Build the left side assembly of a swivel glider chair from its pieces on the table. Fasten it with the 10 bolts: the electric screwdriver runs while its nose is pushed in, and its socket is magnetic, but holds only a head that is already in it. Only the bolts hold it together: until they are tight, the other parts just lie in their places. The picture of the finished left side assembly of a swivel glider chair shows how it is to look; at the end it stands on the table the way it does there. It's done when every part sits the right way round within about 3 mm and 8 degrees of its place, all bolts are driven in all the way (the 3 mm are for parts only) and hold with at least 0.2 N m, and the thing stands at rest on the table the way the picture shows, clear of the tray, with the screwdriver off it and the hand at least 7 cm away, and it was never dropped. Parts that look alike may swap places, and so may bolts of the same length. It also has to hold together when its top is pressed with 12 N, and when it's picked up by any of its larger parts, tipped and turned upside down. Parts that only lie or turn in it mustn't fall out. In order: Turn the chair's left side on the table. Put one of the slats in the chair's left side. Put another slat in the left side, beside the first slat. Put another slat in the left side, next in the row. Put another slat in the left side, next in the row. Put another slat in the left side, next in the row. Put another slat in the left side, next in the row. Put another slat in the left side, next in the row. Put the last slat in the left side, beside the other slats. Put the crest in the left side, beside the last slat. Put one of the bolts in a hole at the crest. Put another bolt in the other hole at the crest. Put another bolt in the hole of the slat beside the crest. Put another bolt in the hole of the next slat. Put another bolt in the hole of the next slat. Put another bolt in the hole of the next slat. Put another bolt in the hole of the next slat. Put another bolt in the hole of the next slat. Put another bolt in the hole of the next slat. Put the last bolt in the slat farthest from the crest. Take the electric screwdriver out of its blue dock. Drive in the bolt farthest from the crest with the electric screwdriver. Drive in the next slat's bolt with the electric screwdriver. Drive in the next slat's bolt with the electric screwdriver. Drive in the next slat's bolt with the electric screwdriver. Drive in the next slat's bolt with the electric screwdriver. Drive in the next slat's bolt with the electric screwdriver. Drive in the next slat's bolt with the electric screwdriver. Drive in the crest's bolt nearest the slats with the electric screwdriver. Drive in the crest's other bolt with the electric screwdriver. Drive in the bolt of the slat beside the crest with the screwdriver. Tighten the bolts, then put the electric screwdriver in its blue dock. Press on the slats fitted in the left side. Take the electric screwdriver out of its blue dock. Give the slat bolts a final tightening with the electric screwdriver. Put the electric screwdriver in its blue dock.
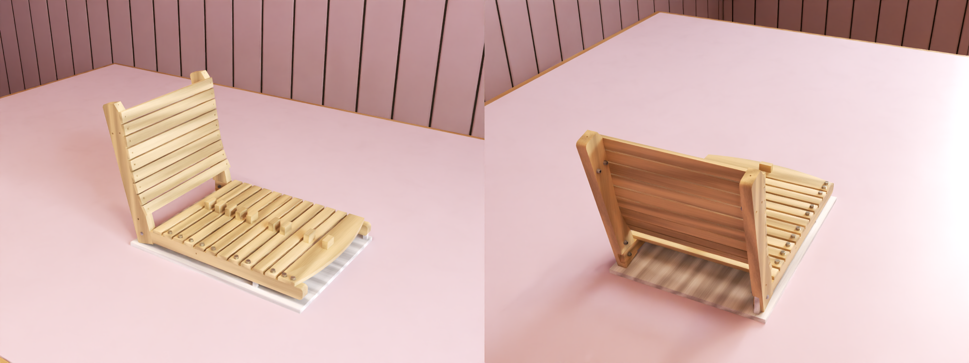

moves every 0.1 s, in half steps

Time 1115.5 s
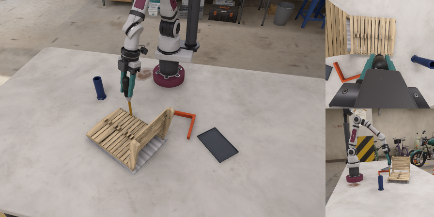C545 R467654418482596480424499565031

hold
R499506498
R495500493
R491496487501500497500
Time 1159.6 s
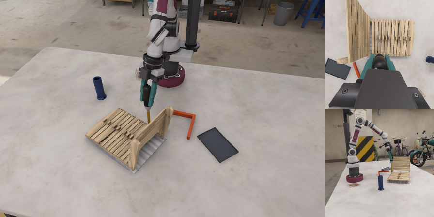C545 R487651401482596480424499565031

R501504502
R500508500
R500512500
R500512500
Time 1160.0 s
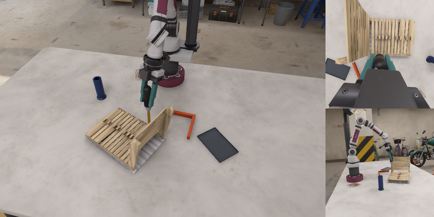C545 R487653401482596480424499565031

R500512500
R500510500
hold
hold
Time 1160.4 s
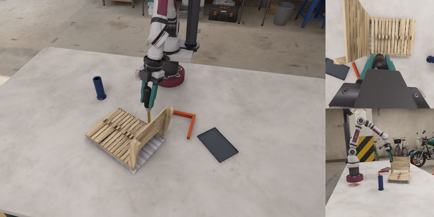C545 R488654402482596480424499565031

hold
hold
hold
hold
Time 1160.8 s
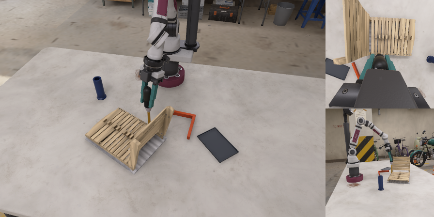C545 R488654402482596481424499565031

R500506500
hold
R499506498
R499506498
